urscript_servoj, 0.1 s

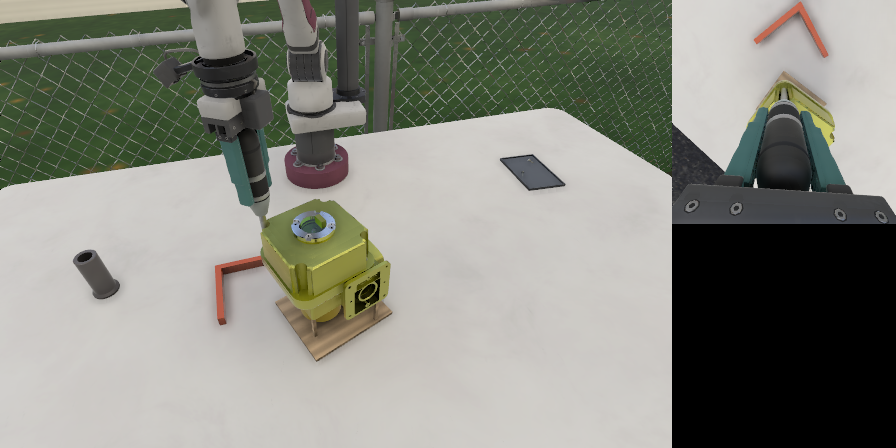R joints 20 28 75 -26 91 -101, 424 -149 264, 1 2 -100, -80 60 0, 35. Camera 866 -125 561, -74 15 -65, 22 97 -4
servoj([0.3473, 0.4906, 1.3075, -0.4622, 1.5955, -1.7543])
rq_move(143)

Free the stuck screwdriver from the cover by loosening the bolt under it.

servoj([0.3503, 0.4868, 1.3075, -0.4416, 1.5934, -1.7634])
rq_move(254)
